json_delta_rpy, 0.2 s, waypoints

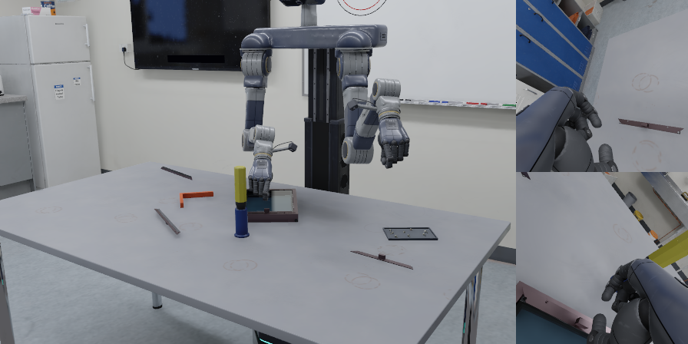R 420 69 75, 6 3 -100, 86 50 6, 9, tips 17 30 106, 18 64 108, 6 43 74, -10 41 65, -22 39 59. L 422 490 241, 0 0 -100, -82 -57 0, 13, tips 18 -27 106, 17 -67 108, 6 -44 74, -10 -40 66, -21 -39 60. Base. Camera 1801 1063 602, -78 -58 -24, -59 81 -2

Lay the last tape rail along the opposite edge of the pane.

{"right": {"position": {"x": 0.3, "y": 0.2, "z": 3.8}, "thumb": {"thumb_x": 0.0, "thumb_y": -0.3, "thumb_z": 0.1}, "index": {"index_x": -0.5, "index_y": 0.6, "index_z": 0.1}, "middle": {"middle_x": 0.0, "middle_y": 0.1, "middle_z": -0.5}, "ring": {"ring_x": 0.0, "ring_y": 0.0, "ring_z": -0.7}, "little": {"little_x": 0.2, "little_y": 0.5, "little_z": -0.2}}, "left": {"position": {"x": -0.1, "y": 0.0, "z": 0.1}, "thumb": {"thumb_x": -0.1, "thumb_y": 0.2, "thumb_z": 0.1}, "index": {"index_x": 0.0, "index_y": -0.1, "index_z": 0.0}, "middle": {"middle_x": 0.0, "middle_y": 0.0, "middle_z": 0.1}, "ring": {"ring_x": 0.0, "ring_y": -0.1, "ring_z": 0.0}, "little": {"little_x": 0.0, "little_y": 0.0, "little_z": 0.2}}, "base": {"forward": 0.0, "left": -0.1, "turn_left": 0.0}}
